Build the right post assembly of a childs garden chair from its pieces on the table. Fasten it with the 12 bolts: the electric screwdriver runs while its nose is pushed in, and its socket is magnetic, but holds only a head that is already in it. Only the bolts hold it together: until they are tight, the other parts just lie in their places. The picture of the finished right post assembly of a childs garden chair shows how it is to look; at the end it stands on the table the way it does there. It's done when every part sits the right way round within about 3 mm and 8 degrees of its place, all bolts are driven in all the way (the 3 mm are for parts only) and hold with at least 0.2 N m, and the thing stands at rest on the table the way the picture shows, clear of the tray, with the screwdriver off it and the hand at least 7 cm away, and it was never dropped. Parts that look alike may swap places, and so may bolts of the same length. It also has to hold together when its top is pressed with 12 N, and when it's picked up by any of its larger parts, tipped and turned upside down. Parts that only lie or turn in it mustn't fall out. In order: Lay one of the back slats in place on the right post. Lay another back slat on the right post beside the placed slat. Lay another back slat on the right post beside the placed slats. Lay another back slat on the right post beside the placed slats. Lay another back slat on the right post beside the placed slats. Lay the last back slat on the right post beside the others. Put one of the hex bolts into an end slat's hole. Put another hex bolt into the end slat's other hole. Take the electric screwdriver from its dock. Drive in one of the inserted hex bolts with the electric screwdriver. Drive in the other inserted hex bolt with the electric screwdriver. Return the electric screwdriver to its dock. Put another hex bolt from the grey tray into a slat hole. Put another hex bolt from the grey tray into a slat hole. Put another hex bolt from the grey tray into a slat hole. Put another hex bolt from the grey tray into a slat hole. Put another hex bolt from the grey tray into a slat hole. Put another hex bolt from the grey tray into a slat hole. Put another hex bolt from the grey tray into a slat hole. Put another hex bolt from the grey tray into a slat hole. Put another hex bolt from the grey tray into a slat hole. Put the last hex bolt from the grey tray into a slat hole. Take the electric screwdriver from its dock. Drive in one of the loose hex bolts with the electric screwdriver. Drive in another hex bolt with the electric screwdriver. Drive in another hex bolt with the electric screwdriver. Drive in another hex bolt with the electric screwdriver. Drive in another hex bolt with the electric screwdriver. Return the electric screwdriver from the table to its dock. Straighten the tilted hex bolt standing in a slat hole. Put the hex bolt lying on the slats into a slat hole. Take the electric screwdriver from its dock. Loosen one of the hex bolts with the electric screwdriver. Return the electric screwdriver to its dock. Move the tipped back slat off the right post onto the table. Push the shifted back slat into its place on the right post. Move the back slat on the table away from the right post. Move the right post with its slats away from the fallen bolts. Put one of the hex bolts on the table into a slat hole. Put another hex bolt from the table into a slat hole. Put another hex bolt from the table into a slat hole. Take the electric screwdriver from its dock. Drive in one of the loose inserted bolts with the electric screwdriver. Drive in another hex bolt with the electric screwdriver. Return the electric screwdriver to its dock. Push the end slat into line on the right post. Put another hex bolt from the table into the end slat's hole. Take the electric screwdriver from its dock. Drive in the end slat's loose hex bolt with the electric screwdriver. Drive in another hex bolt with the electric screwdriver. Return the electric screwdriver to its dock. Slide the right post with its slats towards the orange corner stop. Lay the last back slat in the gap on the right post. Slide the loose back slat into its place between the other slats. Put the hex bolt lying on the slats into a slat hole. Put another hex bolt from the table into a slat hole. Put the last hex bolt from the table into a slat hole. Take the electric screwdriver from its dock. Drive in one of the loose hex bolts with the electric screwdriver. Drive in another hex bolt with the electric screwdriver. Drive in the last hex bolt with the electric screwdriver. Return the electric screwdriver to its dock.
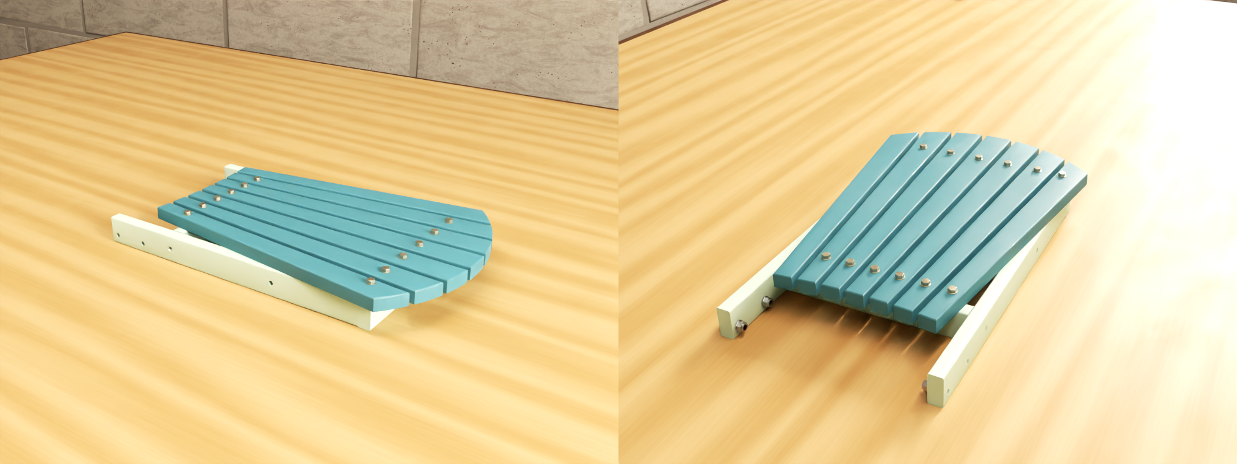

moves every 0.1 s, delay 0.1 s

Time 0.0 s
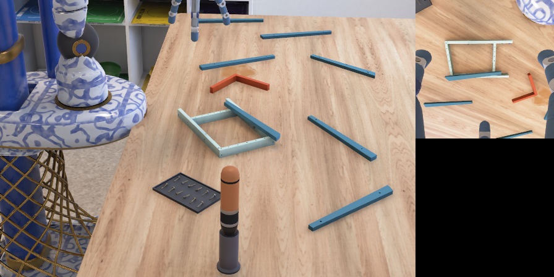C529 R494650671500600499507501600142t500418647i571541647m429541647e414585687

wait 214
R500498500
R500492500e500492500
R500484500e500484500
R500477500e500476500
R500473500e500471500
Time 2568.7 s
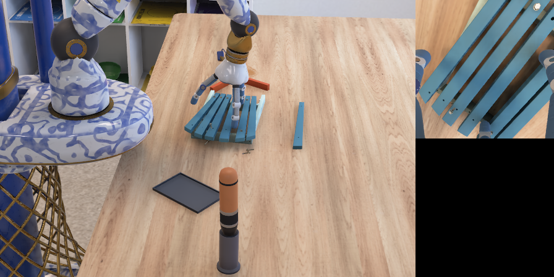C529 R511713678479598503597522485142t500418646i571541646m429541647e481588649

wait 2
R500501500
R500504500
R500505500
R500504500
R500504500
R500503500
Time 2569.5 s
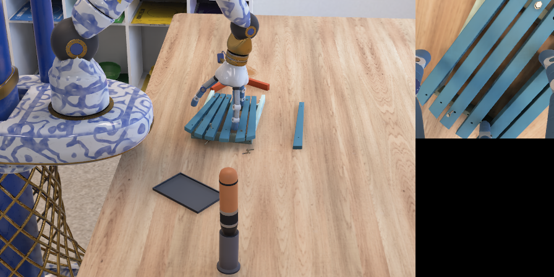C529 R511715678479598503597521485142t500418646i571541646m429541647e482589650

R500502500
R500501500
R499501500
hold
R498500501500501500500
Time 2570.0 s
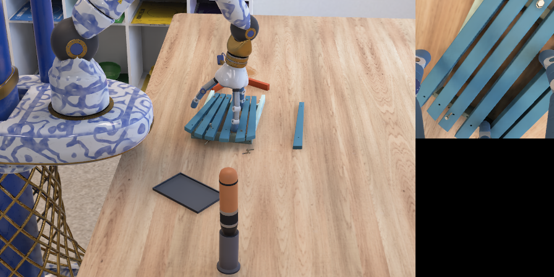C529 R511716678479598503597522485142t500418646i571541646m429541647e482590650

R498500501
R498500501500501500500
R498499501500501500500
R498499501500501500500
R497500501500501500500
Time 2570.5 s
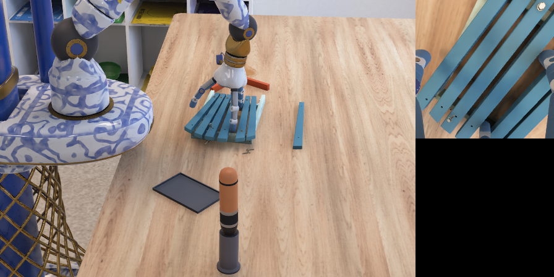C529 R510716679479598504596521483142t500418646i571541646m429541647e482589650

R497500500500501500500
R498500500500501500500
R499500500
R499500501
hold
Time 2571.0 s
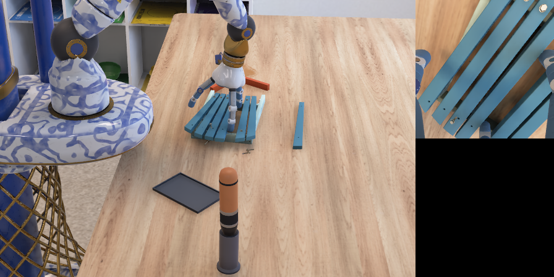C529 R509716679479598504596521482142t500418646i571541646m429541647e482589650

R499500500
hold
hold
hold
hold
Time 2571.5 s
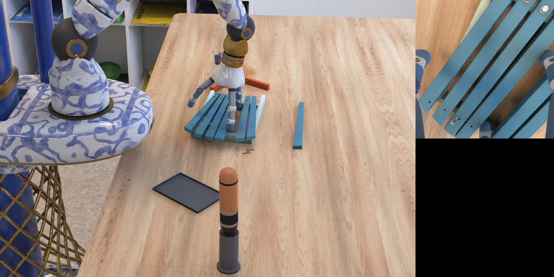C529 R509716679479598504596521482142t500418646i571541646m429541647e481589650

hold
hold
hold
hold
hold
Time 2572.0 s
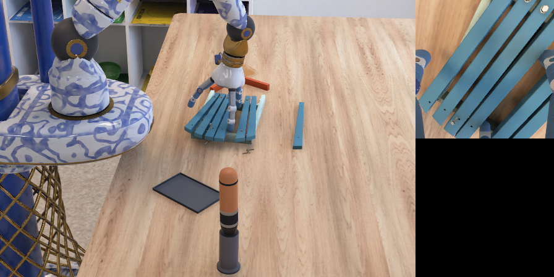C529 R509716679479598504596521482142t500418646i571541646m429541647e481589650

hold
hold
hold
hold
hold
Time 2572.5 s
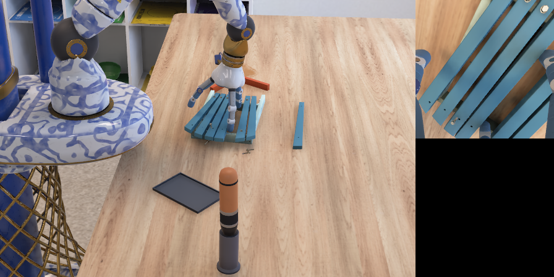C529 R509716679479598504596521482142t500418646i571541646m429541647e481589650

hold
hold
hold
hold
hold
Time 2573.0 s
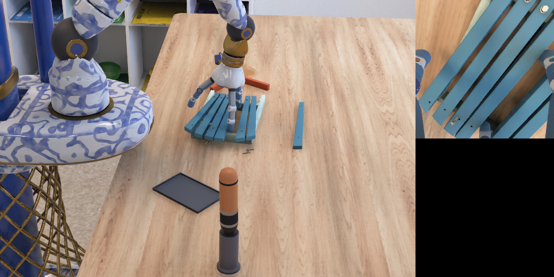C529 R509716679479598504596521482142t500418646i571541646m429541647e481589650

hold
hold
hold
hold
hold
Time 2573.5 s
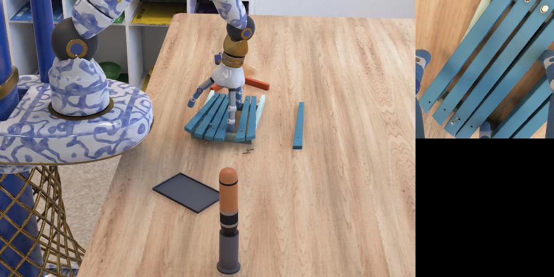C529 R509716679479598504596521482142t500418646i571541646m429541647e481589650

hold
hold
hold
hold
hold
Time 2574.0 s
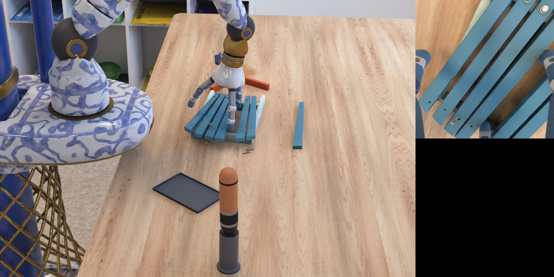C529 R509716679479598504596521482142t500418646i571541646m429541647e481589650

hold
hold
hold
hold
hold
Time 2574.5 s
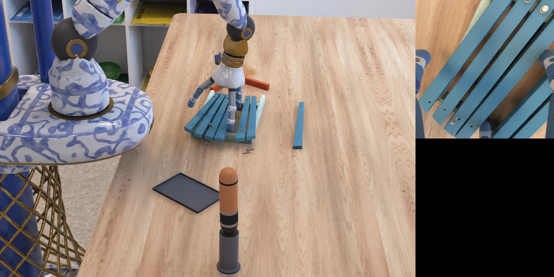C529 R509716679479598504596521482142t500418646i571541646m429541647e481589650

hold
hold
hold
hold
hold
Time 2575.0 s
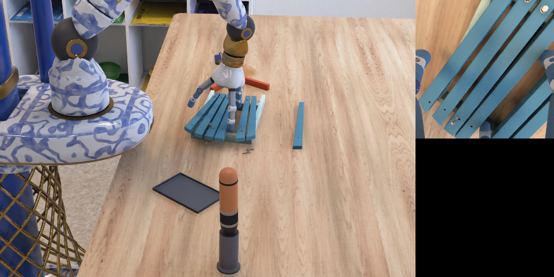C529 R509716679479598504596521482142t500418646i571541646m429541647e481589650

hold
hold
hold
hold
hold
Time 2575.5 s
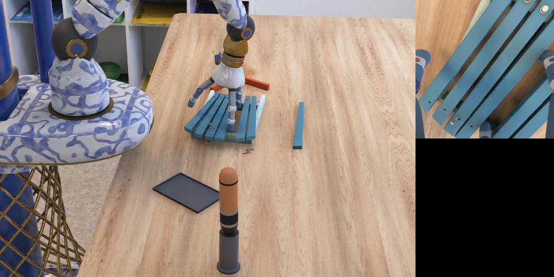C529 R509716679479598504596521482142t500418646i571541646m429541647e481589650

hold
hold
hold
hold
hold
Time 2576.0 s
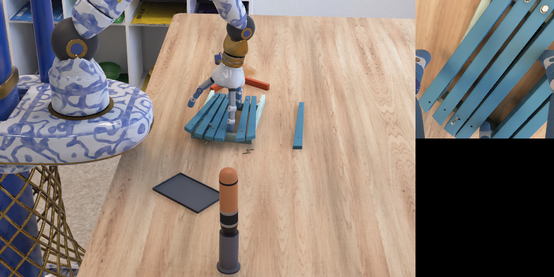C529 R509716679479598504596521482142t500418646i571541646m429541647e481589650

R500500500500501500500
R499500500
hold
R499499500
hold
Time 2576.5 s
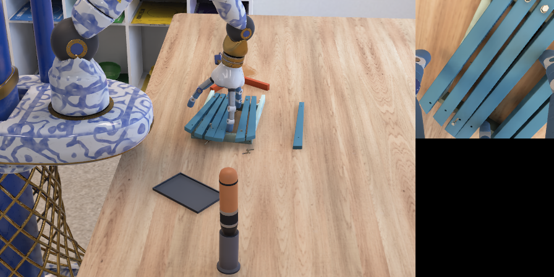C529 R509716679479598504596521481142t500418646i571541646m429541647e481589650

hold
hold
hold
hold
hold
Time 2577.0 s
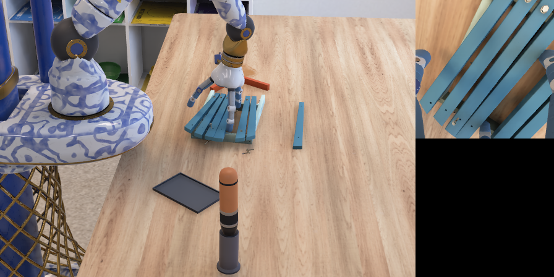C529 R509716679479598504596521481142t500418646i571541646m429541647e481589650

hold
hold
hold
hold
R502499500
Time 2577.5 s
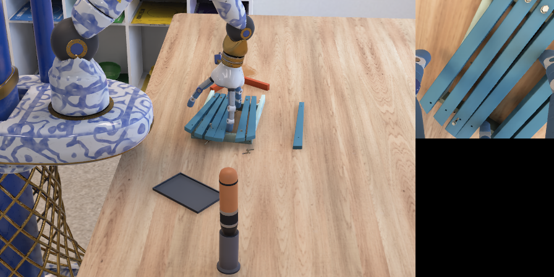C529 R509716679479598504596521481142t500418646i571541646m429541647e481589650

R503497499
R503493499
R502487499
R501482500
R501480501501493499500
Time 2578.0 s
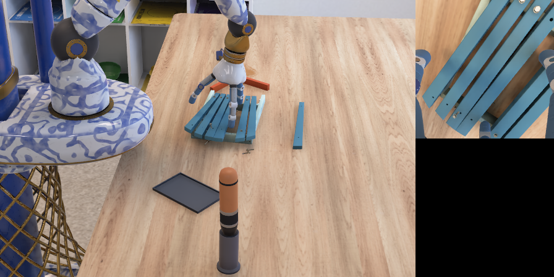C529 R510711679479598504596521481142t500418646i571541646m429541647e479586649

R503481501503483496500
R505482501503475494500
R505482502503471493500
R505482502502470493500
R505481502502471494500
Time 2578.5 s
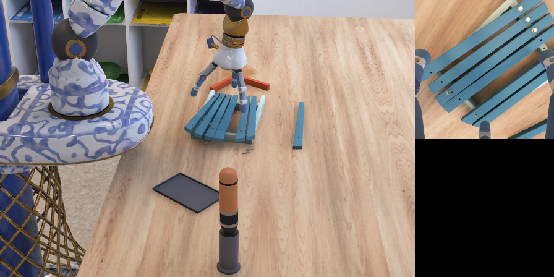C529 R512701680488599502596511524142t500418646i571541646m429541647e473581646

R505481501501471494500
R506482501501471494500
R505483501500472494500
R505484501499474495500
R504488501499481496500
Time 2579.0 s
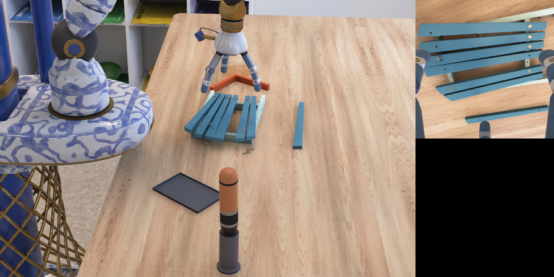C529 R515693680497600500576502565142t500418646i571541646m429541647e469577643

R502494501500491498500
hold
hold
hold
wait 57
R503500499t500505500i496497500m504497500
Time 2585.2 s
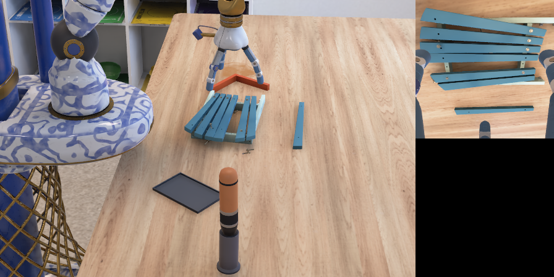C529 R516691681499600500567501574142t500418646i571541646m429541647e467576643

R511500499500499500500t500506500i495497500
R520501498t500509500i492495500m507496499
R526501497t500507501i498499501m502499501
R532501496500499500500t500507502i490494503m509495503
R538501495t500515503i478488504m521488504
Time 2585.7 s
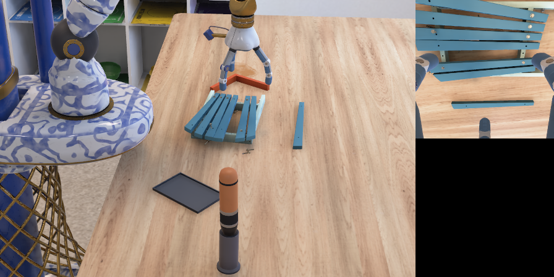C529 R527691680499600500566501575129t500429648i563537648m436537648e473580642

R542502496500499499500t500514502i477487502m522487502
R542502496500499499500t500521500i472484498m529483498
R541501497t500513499i484490497m516490497
R538501497500499499500t500523495i474485489m526485489
R534501497t500523493i482490491m518490491
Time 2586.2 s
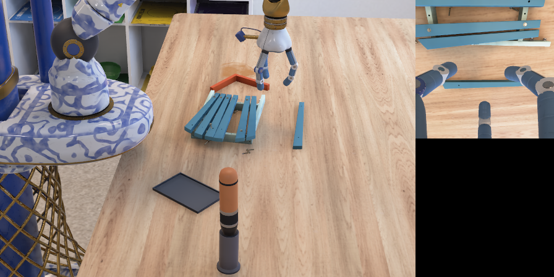C529 R546692680499600500565501576064t500452649i531518648m468518648e483589643

R530501496500499499500t500526492i481489490m520489490
R527501497500499499500t500515495i491495496m510495495
R524501498t500502500i502501502m499501501
R520501498500499499500t500490504i514508507m486508507
R517501498t500486506i518510508m481510509
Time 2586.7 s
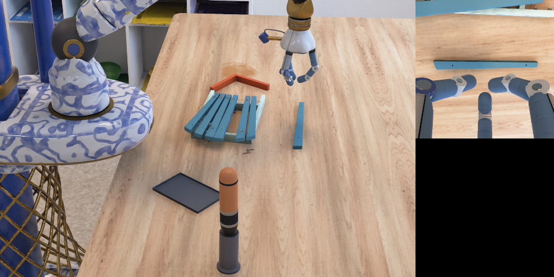C529 R562692679499600499563501577025t500475643i516510641m484510641e493602645

R512500498m486508506
R506500500
Ri503502501
R500499500
hold
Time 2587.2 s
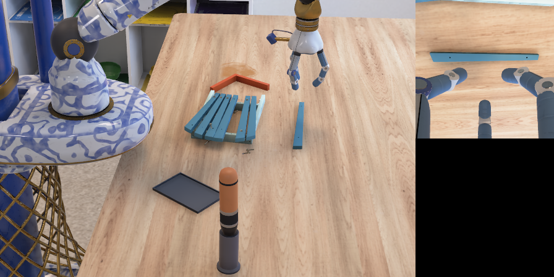C529 R565692679499600499563501578053t500465647i530517647m470517647e495605646

hold
R500500500
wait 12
R499505500
R499514500
R499525500500501499500
R498532500
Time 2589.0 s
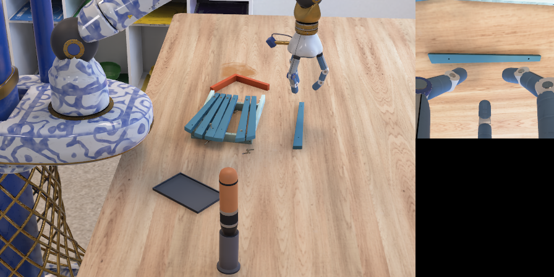C529 R565698679500600499564501577053t500465647i530517647m470517647e496606646

R498535500500501499500
R498535500
R498533499
R498529499e507514498
R499525500
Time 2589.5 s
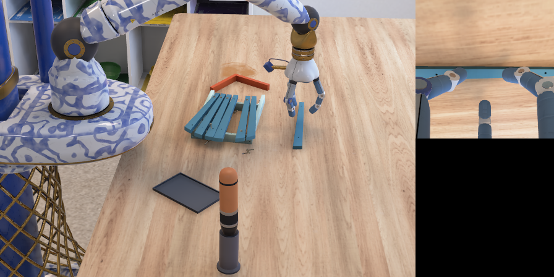C529 R564715678500600499564500577053t500465647i530517647m470517647e499614646

R500522500
R500517500
R500512500
R500507500
hold
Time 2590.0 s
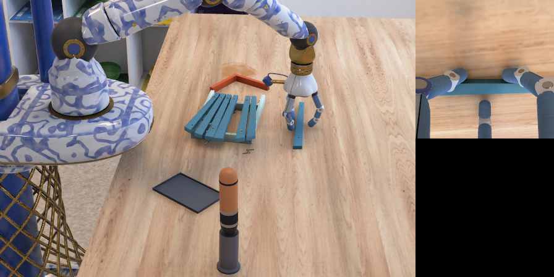C529 R564723678500600500564500577053t500465647i530517647m470517647e501619647

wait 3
Ri501500500
Rt500503500i498499500m503498500
Rt500509500i493496500m508495500
Rt500513500i490494500m511494500
R500501500t500513500i490494500m511494500
Rt500506500i491495500m505497500
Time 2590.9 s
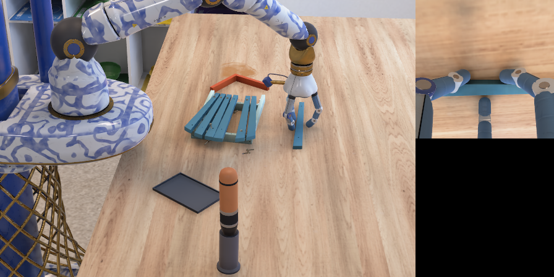C529 R564723678500600499564500577040t500472647i525514647m477514647e501619647

Rt500506500i496497500m505497500
Rt500503499i499499499m502498499
Rt500505498i496498498m506496497
hold
hold
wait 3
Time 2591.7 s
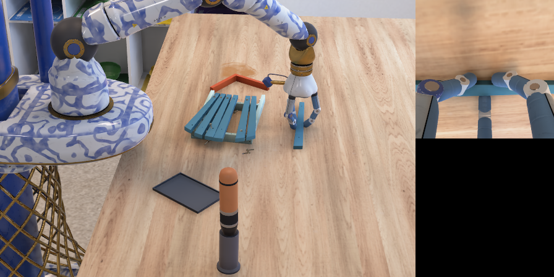C529 R564723678501600499564500577025t500479647i518509646m482511647e501618647

hold
Ri497500499
R500499500
R500498500
R500497500
R499493498
R499487495
R498481487
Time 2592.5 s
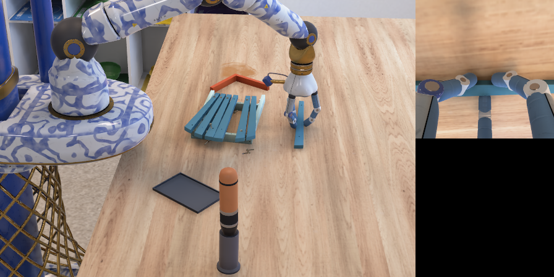C529 R563722678501600499564500577025t500479647i518509646m482511647e500616646

R496476478
R494479467
R492486456500498500500
R491493449
R491497447500498501500
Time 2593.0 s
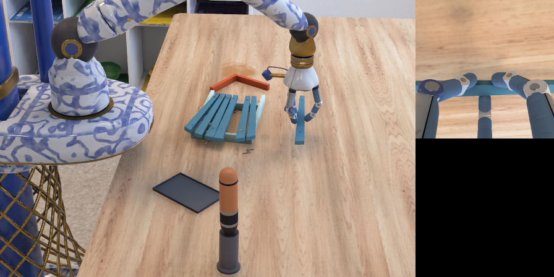C529 R562713662501600500563499578025t500480646i518509646m482511647e496605634

R490499447500497501500i497501499
R491499447500497501500
R491499447499498501500
R491500447499498501500
R490500447500497501500
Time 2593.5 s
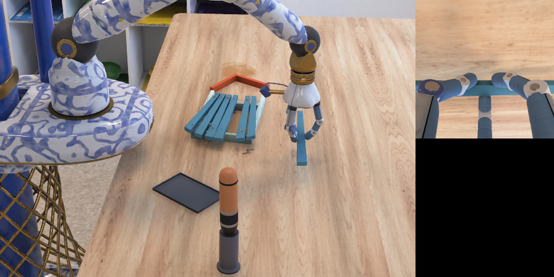C529 R559712637500600500560500580025t500480646i517509646m482511647e493602622

R490500448
R491500451500498500500
R492500455499498500500
R493502458499498501500
R494504462
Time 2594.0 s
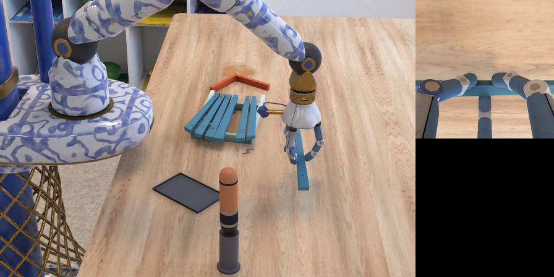C529 R555712608500600500556500583025t500480646i517509646m482511647e489602606

R495508469500499500500
R495513477
R496515484
R498515490
R499511495
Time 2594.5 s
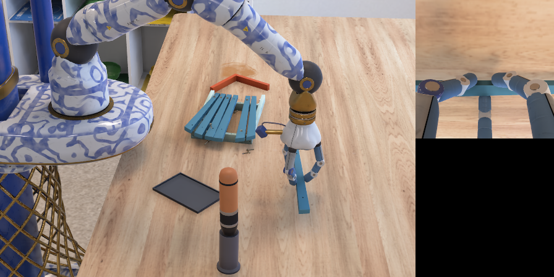C529 R553718595499600500555501583025t500480646i517509646m482511647e489607599

R500505499
hold
hold
Ri497501499
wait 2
R499502500
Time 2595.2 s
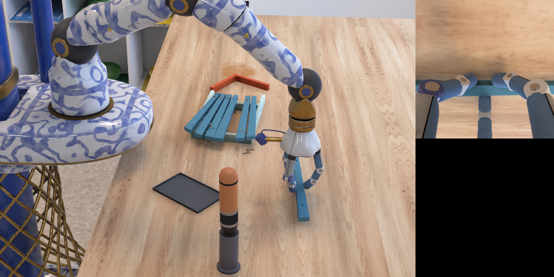C529 R553720594499600500555501583025t500480646i517509646m482511647e489608599

R499504500
R500505500
R500505500
R500505500
R500504499
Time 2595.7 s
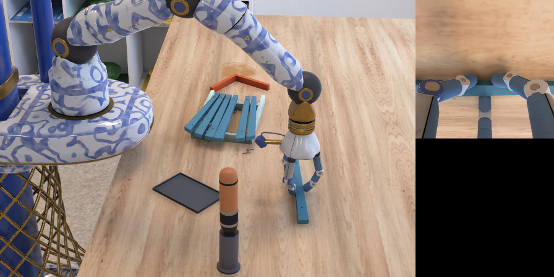C529 R553723594499600500555501583025t500480646i517509646m482511647e490609599

R500502499
R500500500
hold
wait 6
Rt500502499i498501499m504497498
R500499500t500501500i499500500m501499500
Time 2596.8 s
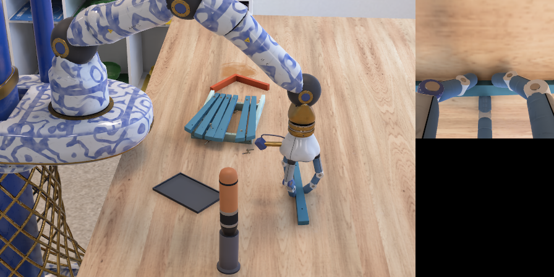C529 R553723594499600500555501583024t500480646i517509646m482511647e490610599

Rt500499500i501500500m499500500
Rt500498500i501501500m499501500
Rt500497500i502502500m499501500
Rt500497500i503502500m498501500
Rt500494500i506504500m495503499
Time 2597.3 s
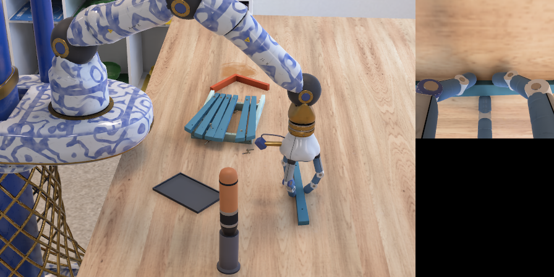C529 R553723594499600500555501583028t500478646i519510646m480512647e490609599

Rt500493500i506504501m494503500
Rt500495500m496502500
hold
R500499500t500497500i503502500m497501500
R500496500t500497500i504502500m497502500
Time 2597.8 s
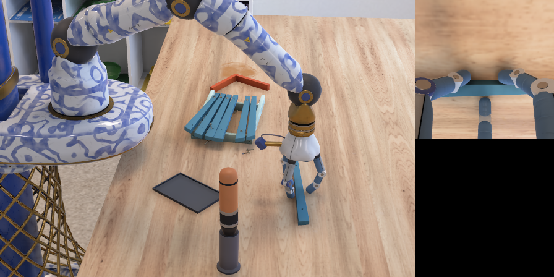C529 R553723594499600500555501583043t500470647i526514647m474515647e490609599

R500492500i503502500
R499486500t500493500i506504500m494504500
R499480500t500497500i502502500m497501500
R500473500t500493500i506504500m494503500
R501468500t500490500i509505500m491505500
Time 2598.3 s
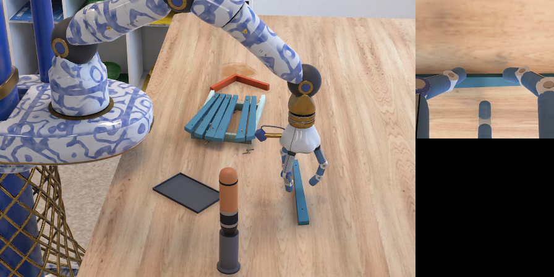C529 R553715594500600499555501583057t500463647i531518647m468518647e487604600

R501467500t500487500i512507500m488507500
R500469500i509505500
R499473500
R499477500
R500481500
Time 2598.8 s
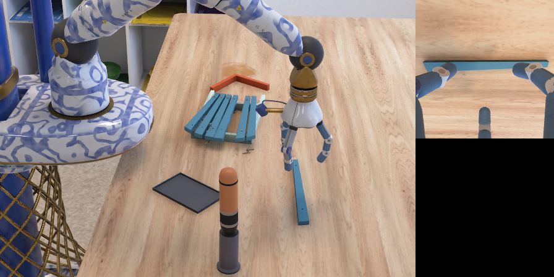C529 R553701594500600499555501583083t500451647i543525647m457525647e483598601

R500485500
R500491500
hold
hold
hold
hold
